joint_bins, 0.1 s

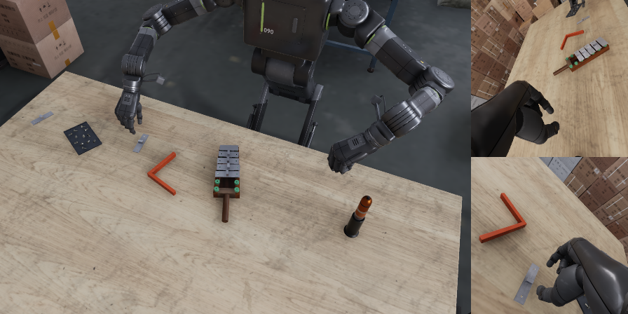R joints 12 61 -16 102 54 -57 13, 460 -396 92, 0 0 -100, 99 14 0, 23, tips 15 19 125, 16 71 125, 6 44 75, -10 40 67, -21 39 60. L joints 55 63 -39 92 98 -79 -39, 473 332 248, 0 0 -100, -50 86 0, 6, tips 15 -31 124, 16 -63 126, 7 -43 74, -10 -41 66, -22 -39 59. Torso joints 320. Base. Camera 1194 317 1083, -58 -25 -77, -40 92 1

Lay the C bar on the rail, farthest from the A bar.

127 125 126 124 126 133 126 32 128 131 128 127 130 128 128 128 128 128 128 128 128 128 128 128 128 128 128 128 128 128 17 128 128 128 128 128 128 128 128 128 128 128 128 128 128 128 128 128 128 128
